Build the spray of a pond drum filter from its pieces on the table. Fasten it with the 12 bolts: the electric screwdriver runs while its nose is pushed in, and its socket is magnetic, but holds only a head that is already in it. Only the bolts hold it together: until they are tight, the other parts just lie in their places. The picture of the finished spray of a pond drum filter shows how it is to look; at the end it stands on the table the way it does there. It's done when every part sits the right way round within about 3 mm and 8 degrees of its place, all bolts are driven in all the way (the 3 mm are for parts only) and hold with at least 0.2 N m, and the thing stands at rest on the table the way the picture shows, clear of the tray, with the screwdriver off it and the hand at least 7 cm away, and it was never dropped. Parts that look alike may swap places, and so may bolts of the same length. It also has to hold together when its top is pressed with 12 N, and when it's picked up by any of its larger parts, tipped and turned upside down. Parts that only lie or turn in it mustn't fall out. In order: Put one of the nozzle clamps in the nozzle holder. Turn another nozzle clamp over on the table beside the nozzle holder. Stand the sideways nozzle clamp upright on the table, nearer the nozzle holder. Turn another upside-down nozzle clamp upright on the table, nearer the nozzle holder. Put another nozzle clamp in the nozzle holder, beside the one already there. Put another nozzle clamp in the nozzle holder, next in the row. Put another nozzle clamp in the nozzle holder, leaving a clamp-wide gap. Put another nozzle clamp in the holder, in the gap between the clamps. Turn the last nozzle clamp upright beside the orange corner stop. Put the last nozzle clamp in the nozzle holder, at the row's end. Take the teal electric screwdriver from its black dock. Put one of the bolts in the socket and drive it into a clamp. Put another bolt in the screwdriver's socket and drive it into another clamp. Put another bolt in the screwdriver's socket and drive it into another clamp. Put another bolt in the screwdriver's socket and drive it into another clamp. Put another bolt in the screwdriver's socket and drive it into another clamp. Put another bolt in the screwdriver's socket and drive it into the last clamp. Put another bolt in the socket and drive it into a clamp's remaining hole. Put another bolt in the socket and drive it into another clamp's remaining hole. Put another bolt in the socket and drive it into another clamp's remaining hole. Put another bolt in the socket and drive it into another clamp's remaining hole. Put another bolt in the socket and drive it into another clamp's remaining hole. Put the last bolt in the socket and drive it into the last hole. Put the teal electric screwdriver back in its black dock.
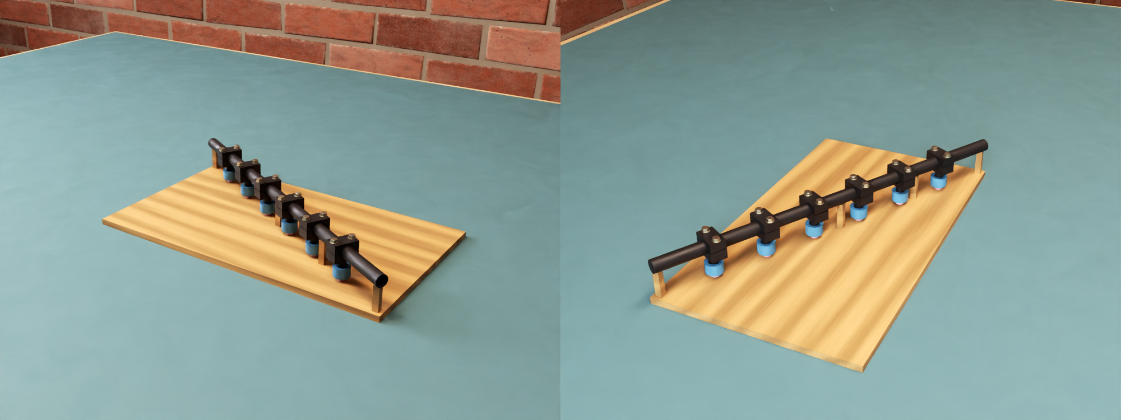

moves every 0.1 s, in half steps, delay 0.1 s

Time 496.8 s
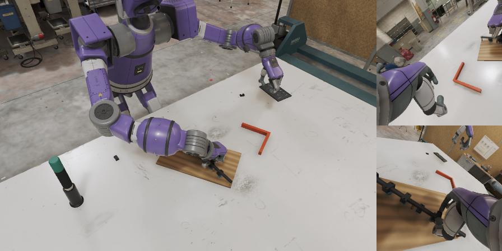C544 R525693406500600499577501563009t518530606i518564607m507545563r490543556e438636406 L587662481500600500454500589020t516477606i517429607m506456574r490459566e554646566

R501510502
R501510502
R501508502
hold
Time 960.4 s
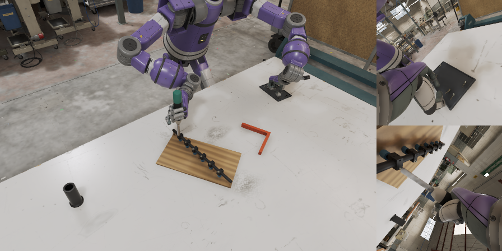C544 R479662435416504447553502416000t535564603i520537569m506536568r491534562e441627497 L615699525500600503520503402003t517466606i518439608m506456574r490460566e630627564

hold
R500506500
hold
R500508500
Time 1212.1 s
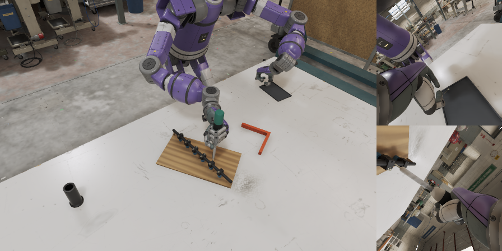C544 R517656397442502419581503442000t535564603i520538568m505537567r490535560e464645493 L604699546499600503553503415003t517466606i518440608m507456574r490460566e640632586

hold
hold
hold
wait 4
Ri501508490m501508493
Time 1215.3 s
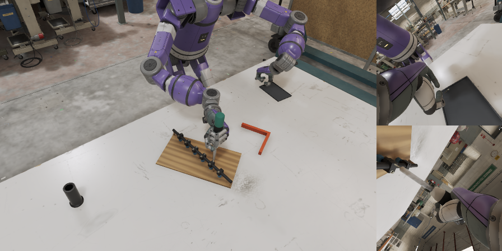C544 R517658397442502419581504442000t535564603i520538568m505537567r491535561e465647493 L604699546499600503553503415003t517466606i518440608m507456574r490460566e640632586

R497500497
R496498499i500508489
R494498502
R497500503
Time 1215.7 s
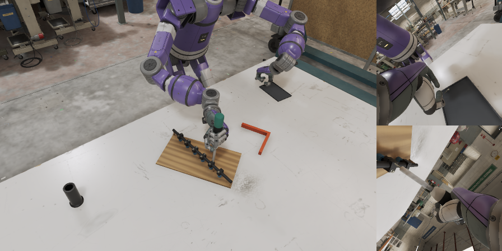C544 R517658396442503418582504442000t535564603i520538568m505537567r491535561e465646493 L604699546499600503553503415003t517466606i518440608m507456574r490460566e640632586

R501502504
hold
R502500501
hold
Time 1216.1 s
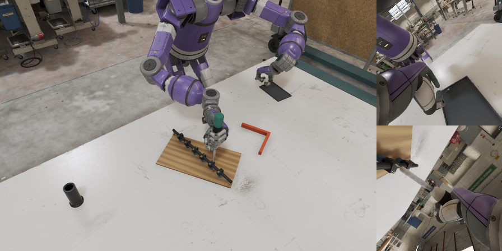C544 R517658397442503419581503442000t535564603i520538568m505537567r491535561e465647493 L604699546499600503553503415003t517466606i518440608m507456574r490460566e640632586

Rm501507493
Rr499509492
hold
hold
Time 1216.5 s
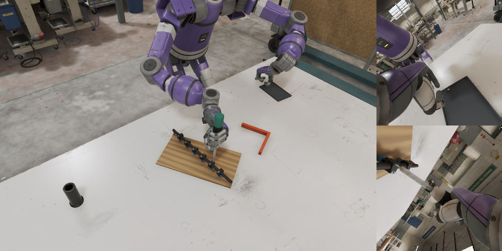C544 R517659397442502419581503442000t535564603i520538567m506536567r491535560e465647493 L604699546499600503553503415003t517466606i518440608m507456574r490460566e640632586

Rm500508493
R500502500i501509490
R500504500
R500506500m499508493r499510493
R500506500
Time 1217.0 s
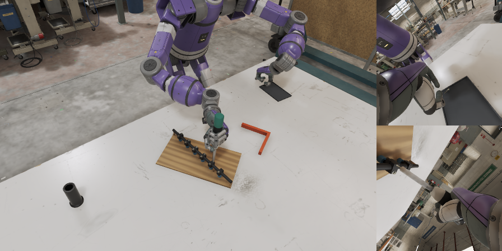C544 R517659397442502419581503442000t535564603i520538567m506536567r490535560e465647493 L604699546499600503553503415003t517466606i518440608m507456574r490460566e640632586

R500504500
R499504498
R499504498
R499506498
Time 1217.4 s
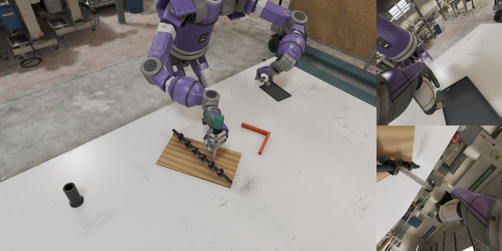C544 R517660397442503419582503442000t535564603i520538567m505536567r490535560e465647493 L604699546499600503553503415003t517466606i518440608m507456574r490460566e640632586

R499508498
R498510499
R498512499
hold
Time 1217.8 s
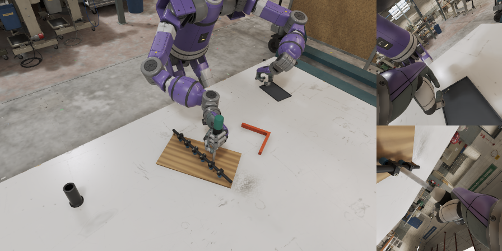C544 R517661396442504418582503442000t535564603i520538567m505536567r490535560e465647493 L604699546499600502553503415003t517466606i518440608m507456574r490460566e640632586

R499510498
Ri502509490
Rm501508494
hold
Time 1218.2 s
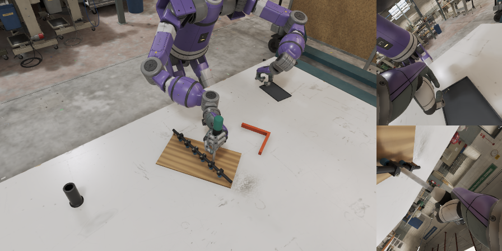C544 R517661396442504418582503442000t535564603i520538567m505536567r490535560e466648493 L604699546499600502553503415003t517466606i518440608m507456574r490460566e640632586

hold
R500510500
hold
hold
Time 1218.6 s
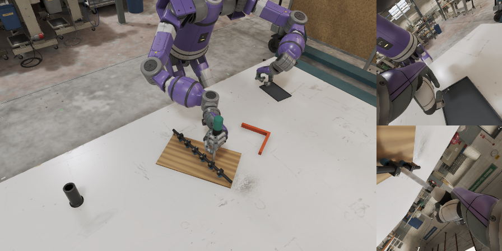C544 R517661396442504418582503442000t535564603i520538567m506537567r490535560e465648493 L604699546499600502553503415003t517466606i518440608m507456574r490460566e640632586

Ri501509490m500508493
hold
hold
hold
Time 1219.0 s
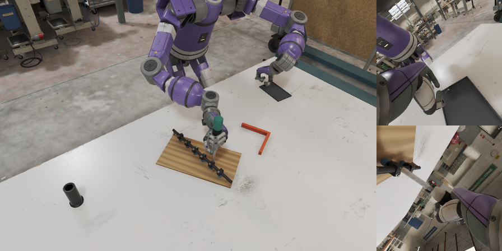C544 R517661396442504418582503443000t535564603i520538567m506537567r490535560e465648493 L604699546499600502553503415003t517466606i518440608m507456574r490460566e640632586

hold
R500510500
hold
hold
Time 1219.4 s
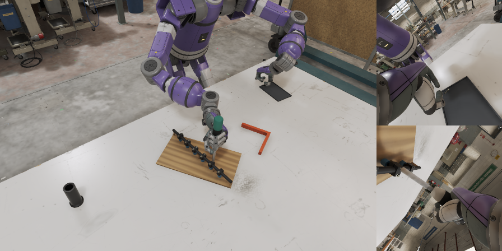C544 R517661396442504418582503442000t535564603i520538567m506537567r490535560e465648493 L604699546499600502553503415003t517466606i518440608m507456574r490460566e640632586

Rm499508493
hold
Ri501509490
hold
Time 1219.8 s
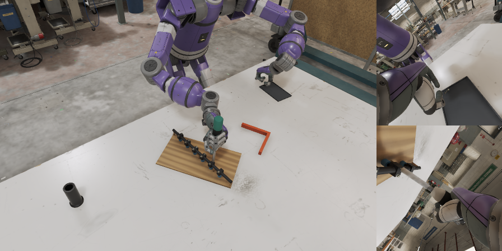C544 R517662396442504418582503442000t535564603i520538567m505537567r490535560e466648493 L604699546499600502553503415003t517466606i518440608m507456574r490460566e640632586

hold
R500510500m500508493
Rr500509493
hold
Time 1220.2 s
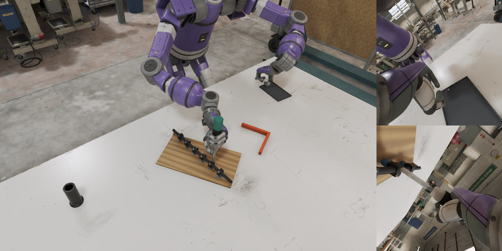C544 R517662396442504418582503442000t535564603i520538567m505537567r490535560e466648493 L604699546499600502553503415003t517466606i518440608m507456574r490460566e640632586

hold
Rm501508493
hold
hold
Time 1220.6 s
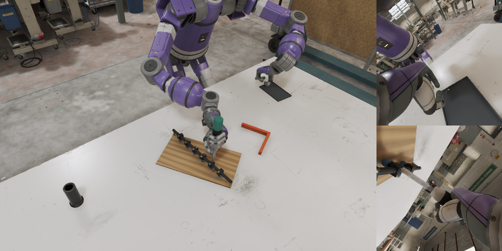C544 R517662396442504418582503442000t535564603i520538567m505537567r491535560e466648493 L604699546499600502553503415003t517466606i518440608m507456574r490460566e640632586

hold
hold
R499510498
hold
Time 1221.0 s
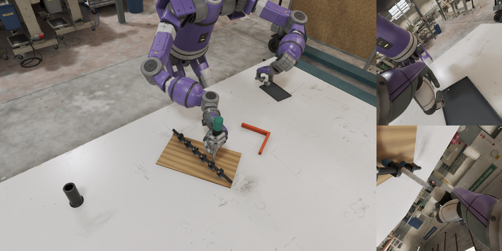C544 R517662396442504418582503442000t535564603i520538568m506537567r491535560e466648494 L604699546499600502553503415003t517466606i518440608m507456574r490460566e640632586

Rm500508493
R500508500
hold
hold
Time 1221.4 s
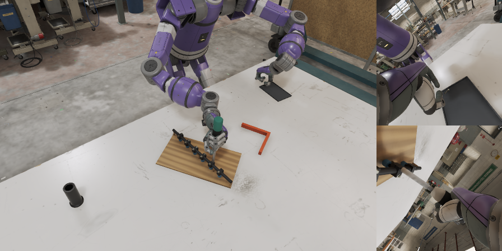C544 R517662396442504418582503442000t535564603i520538567m506537567r491535560e466648494 L604699546499600502553503415003t517466606i518440608m507456574r490460566e640632586

hold
hold
R500510500
Rm499508493
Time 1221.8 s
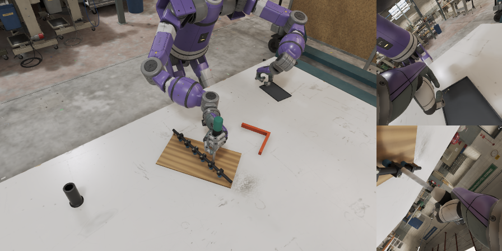C544 R517662396442504418582503442000t535564603i520538567m506537567r491535560e466648494 L604699546499600502553503415003t517466606i518440608m507456574r490460566e640632586

hold
Rr499509492
hold
hold
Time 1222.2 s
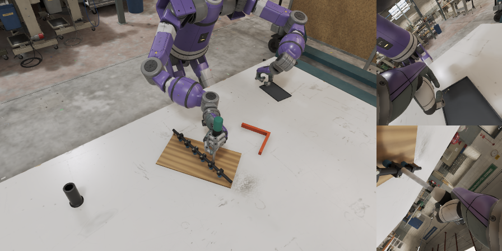C544 R517662396442504418582503442000t535564603i520538567m505537567r491535560e466648494 L604699546499600502553503415003t517466606i518440608m507456574r490460566e640632586

Rm500508493
hold
hold
hold
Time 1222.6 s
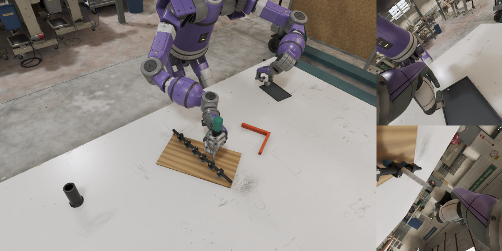C544 R517662396443504418582503443000t535564603i520538568m505537568r490535561e465648494 L603699546499600502553503415003t517466606i518440608m507456574r490460566e640632586

Rm501508493
hold
hold
hold
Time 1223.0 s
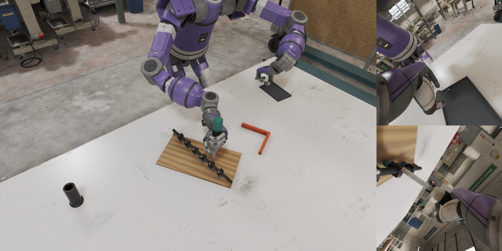C544 R516662396442504418582503443000t535564603i520538568m506537567r490535560e466648494 L604699546499600502553503415003t517466606i518440608m507456574r490460566e640632586

hold
hold
Rm500508493
hold
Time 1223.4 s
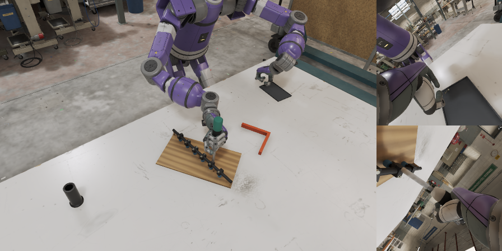C544 R516662396442504418582503442000t535564603i520538568m506537567r490535560e466648494 L604699546499600502553503415003t517466606i518440608m507456574r490460566e640632586

hold
hold
hold
hold
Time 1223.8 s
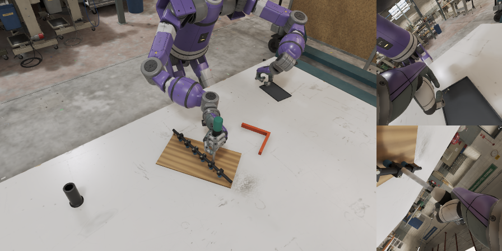C544 R516662396442504418582503442000t535564603i520538568m506537567r490535560e466648494 L604699546499600502553503415003t517466606i518440608m507456574r490460566e640632586

hold
hold
Rm499508493
hold
hold
hold
Rm500508493
hold
hold
hold
hold
Rm501508493
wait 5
Rm500508493
Rr500510493
hold
Ri500508489
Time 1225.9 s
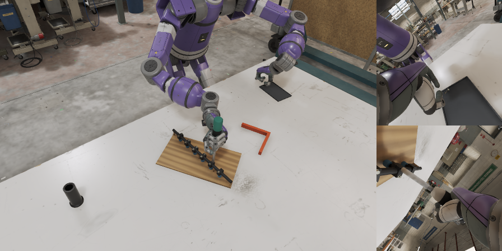C544 R517662396442504418582503442000t535564603i520538568m506537567r490535560e466648494 L604699546499600502553503415003t517466606i518440608m507456574r490460566e640632586

hold
hold
hold
hold
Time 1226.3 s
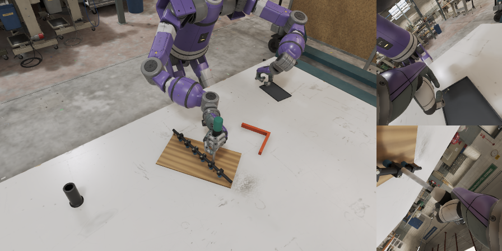C544 R517662396442504418582503442000t535564603i520538567m506537567r491535560e466648494 L604699546499600502553503415003t517466606i518440608m507456574r490460566e640632586

hold
Ri501509490
hold
Rm499508493
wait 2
R506506500498500507500r499509492 L502504501
R513502500498500513500 L505508503
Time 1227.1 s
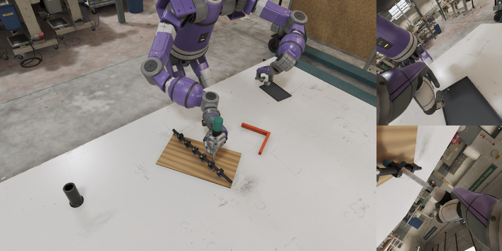C544 R517662396442504418582503442000t535564603i520538567m505537567r491535560e466648494 L604699546499600502553503415003t517466606i518440608m507456574r490460566e640632586

R524498503496500522500i502508490m500508493 L509514503
R533496507495502531500 L512520505
R540496507494500535500m501508493 L510522505
R542500506495500537500 L506520505
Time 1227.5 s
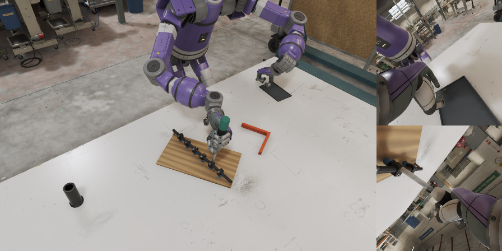C544 R521661397442495418581514442000t535564603i520538567m505537567r490535560e469648492 L605701546499600503553503415003t517466606i518440608m507456574r490460566e640633586

R539502505494500535500 L502514501e499498498
R535504506495500531500 L502510499
R526502504494500523500 L501506498
R517496501496500514500
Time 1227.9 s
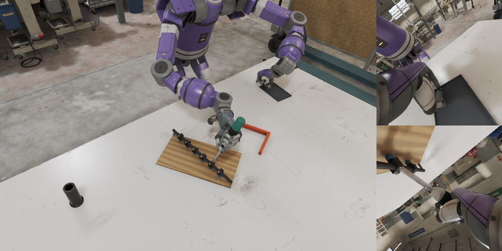C544 R529659398446479419575531442000t535564603i520538567m506536567r490535560e477648491 L606704547499600503553503415002t517466606i518440607m507456574r490460566e640634587

R515486500i501509490r499510493 Li500500501
R515474500
R515472500500500500500
R511476501i500509490m499508494
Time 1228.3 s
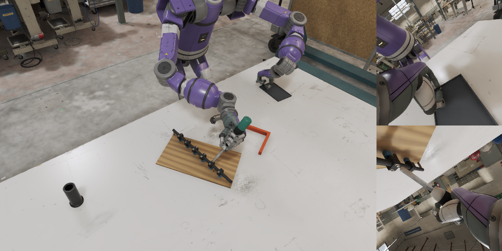C544 R532657398447474419573534441000t535564603i520538568m506537567r490535560e480648491 L606704547499600503553503415002t517466606i518440607m507456574r490460566e640634586

R506484500e503488495
Li499500502
R502498499
hold
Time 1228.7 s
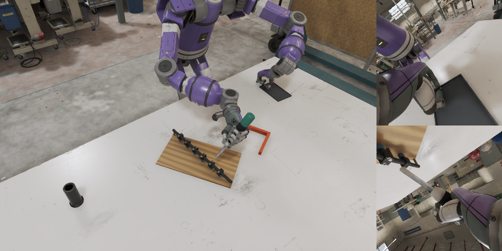C544 R534654398447474419573534441000t535564603i520538568m505537567r490535560e480646490 L606704547499600503553503415002t517466606i518440607m507456574r490460566e640633586

Rm500508493
hold
Ri501508489
L500502500i499499502
hold
hold
L500502500i499499502
hold
Rm501508493
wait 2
Ri501508490 Li499498502
Le494536514
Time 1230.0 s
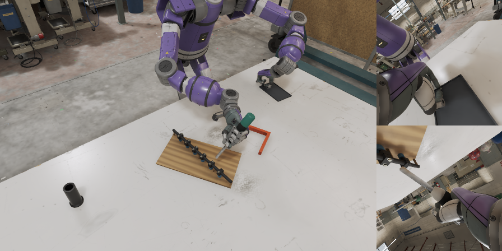C544 R534654398447474419573534441000t535564603i520538567m506537567r490535560e480646490 L606704547499600503553503415002t517466606i518441608m507456574r490460566e640633587

Rm500508493 Li500501500
L502504499t501498499i501504498m500500499r500500499
Lt501495498i501505498m500500497r500500497
L501504498t501495498i501505498
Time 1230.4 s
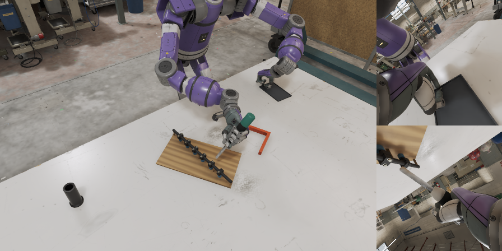C544 R534654398447474419573534441000t535564603i520538568m506537567r490535560e480646490 L606704547499600503553503415001t517465606i518442608m507456574r490460566e639638588

L501502498t500496499m500500497r500500497
Rm499508493 L501502498t499502502i499497502m500500503r500500502
R500500500502500499500 L503502495m500501503r500500503
L502504493i499496503
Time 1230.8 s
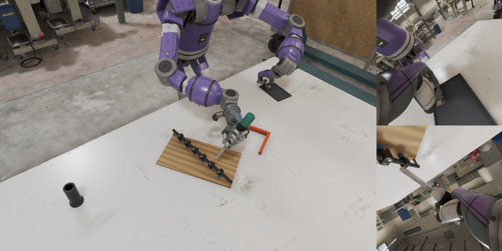C544 R534654398447474419573534441000t535564603i520538568m506537567r490535560e480646490 L607705546499600503553503415000t518462605i519445606m507456571r490460563e639638588

R500498500 L501506491m500500501
L501504489
L503504489
Rm500508493 L505504488
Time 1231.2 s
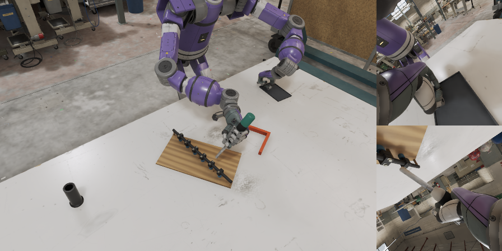C544 R534654398447474419573535441000t535564603i520538568m505537567r490535560e480646490 L607705545499600503553503415000t517464606i518443608m507457574r490460566e638638586

L507504489
L507502489
Rr500510493 L507502488
L507502488
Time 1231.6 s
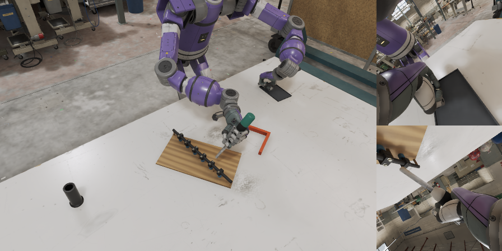C544 R534654398447474419573535441000t535564603i520538568m505537567r490535560e480646490 L608705542499600503553503415000t517464606i518441609m507457574r490460566e637638584

L507502489i500501500
L506502492
L504502493t500502500i499498500
Li499497500
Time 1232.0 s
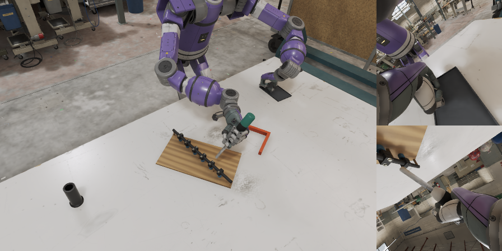C544 R534654398447474419573535441000t535564603i520538568m505537567r491535560e480646490 L609705540499600503553503415000t517464606i518442608m507457574r490460566e637638583

Rm501508493
hold
Lt500501500i499498500
Rm500508493r499510493 L500500500
Lt500501500
hold
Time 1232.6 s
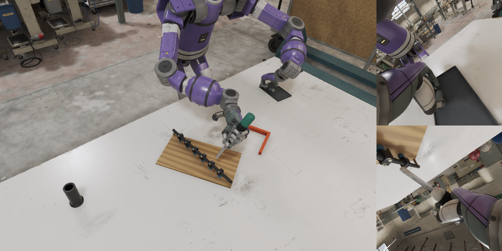C544 R534654398447474419573535441000t535564603i520538568m506537567r491535560e480646490 L610705540499600503553503415003t517466606i518438608m507457574r490460566e637638582

hold
Lt500499500
L500496500t501497499i501503499m500500499r500500499
Rm499508493 L500490500t501494498i501505498m500500497r500500497
Rr498509493 L496482499i501505498
L490476495t500503501i500499501m499500502r500500501
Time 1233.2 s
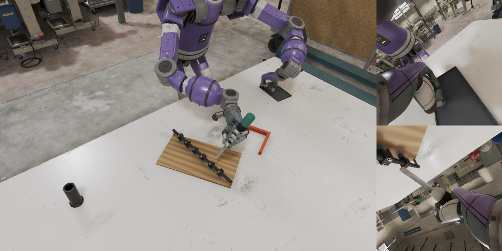C544 R534654398447474419573535441000t535564603i520538568m505537567r491535560e480646490 L610704540499600503553503415000t518462605i519442606m507457572r490460564e637638583

L489476491i499497502m499500502
L489480491m500500502
L490488495r500500501
Rr500510493
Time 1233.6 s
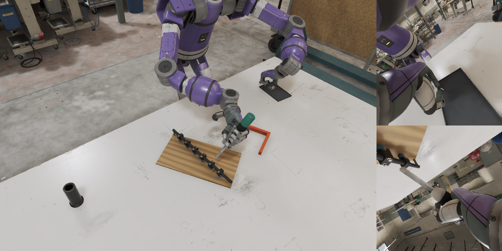C544 R534654398447474419573535441000t535564603i520538568m505537567r490535560e480646490 L607699538499600502553503415002t518466606i518440608m506457574r490460566e637637581

hold
hold
hold
Rm501508493
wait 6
Rm499508493
hold
hold
hold
hold
hold
Ri502508489m500508493
hold
hold
Ri501508489
hold
hold
hold
hold
hold
L497500503498504501500t500499500i500501500
Ri500508489 L490500507498510501500
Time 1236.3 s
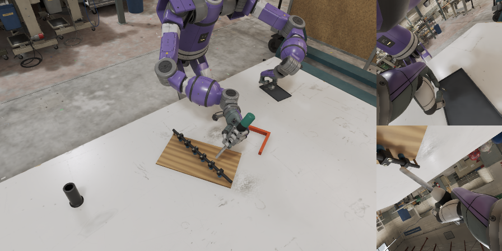C544 R534654398447474419573535441000t535564603i520538567m505537567r491535560e480646490 L607699538499600502553503415003t518466606i518440608m506457574r490460566e637636581

L478500517500518500500
L466500525500526500500e500490494
Rm501508493 L456500532500532500500e501480489
L454498535500536500500
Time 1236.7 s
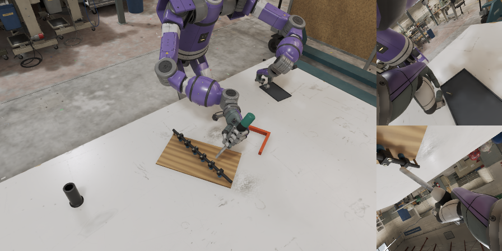C544 R534654398447474419573535441000t535564603i520538567m505537567r491535560e480646490 L602699542499600502539502408001t518465606i518440608m506457574r490460566e637636581

L458500534500538500500e495496485
Rm500508493r499509493 L467500529500538500500e495486478
L486500515502538499500e494476473
L506500498502538501500e493468471
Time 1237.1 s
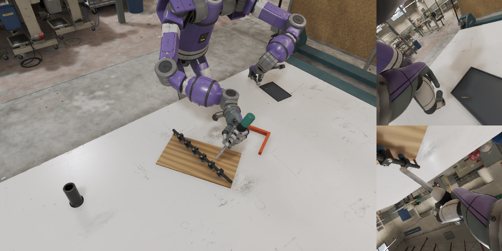C544 R534654398447474419573535441000t535564603i520538567m506537567r490535560e480646490 L594699548500600502512502401001t518465606i518440608m506457574r490460566e636633577

L523500487501538502500e494466473
L534498481500538500500e496460474
L536498481500536500500
L534500481500532500500e496480487
